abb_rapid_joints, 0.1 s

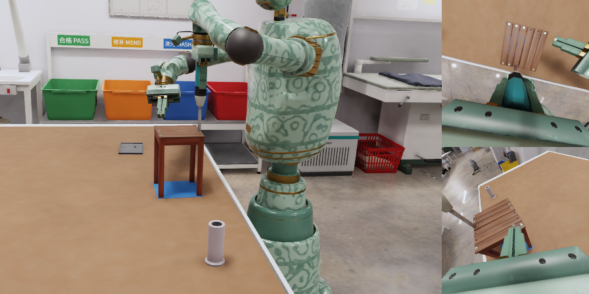R joints 77 31 -83 105 -107 40 -17, 472 60 234, 15 83 -54, 97 -23 -9, 2. L joints 106 44 -77 126 -118 127 40, 361 163 352, -1 0 -100, 2 -100 0, 34. Torso joints 330. Base. Camera 620 1620 588, -21 -94 -28, -98 21 5
T_ROB_R: MoveAbsJ [76.5,31.3,-83.2,105.2,-107.4,39.6,-16.6], vmax, fine, tool0;
T_ROB_R: g_MoveTo 1.7;
T_ROB_L: MoveAbsJ [106.3,44.5,-77.1,125.9,-117.9,126.8,40.1], vmax, fine, tool0;
T_ROB_L: g_MoveTo 34.2;
Set_torso [330.3];
Set_base [0.0,0.0,0.0];

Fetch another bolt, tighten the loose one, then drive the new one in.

T_ROB_R: MoveAbsJ [74.0,27.8,-84.2,103.3,-110.9,34.9,-19.2], vmax, fine, tool0;
T_ROB_R: g_MoveTo 0.5;
T_ROB_L: MoveAbsJ [106.3,44.3,-77.5,126.0,-118.2,126.9,40.0], vmax, fine, tool0;
T_ROB_L: g_MoveTo 0.0;
Set_base [0.0,-0.1,0.0];
